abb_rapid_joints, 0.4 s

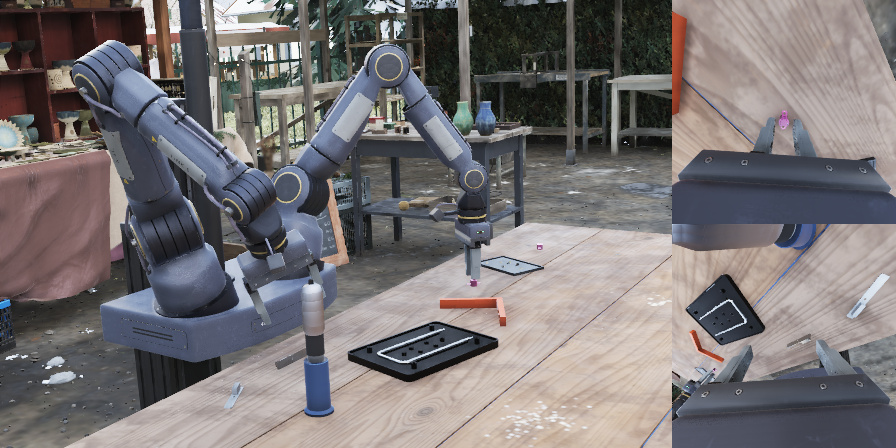R joints 33 13 25 118 -1 52 28, 361 -209 143, -2 42 -91, -60 -73 -33, 92. L joints 10 29 -33 107 0 35 8, 365 442 33, 0 0 -100, -73 69 0, 25. Torso joints 455. Base. Camera 1277 -1310 583, -58 79 -21, 81 58 -6
T_ROB_R: MoveAbsJ [33.4,13.3,24.8,118.0,-0.9,51.8,28.5], vmax, fine, tool0;
T_ROB_R: g_MoveTo 91.5;
T_ROB_L: MoveAbsJ [10.3,29.4,-33.2,106.9,-0.1,35.1,8.4], vmax, fine, tool0;
T_ROB_L: g_MoveTo 24.9;
Set_torso [454.9];
Set_base [0.0,0.0,0.0];

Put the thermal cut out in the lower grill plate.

T_ROB_L: MoveAbsJ [10.9,30.1,-32.8,106.8,0.3,34.3,8.2], vmax, fine, tool0;
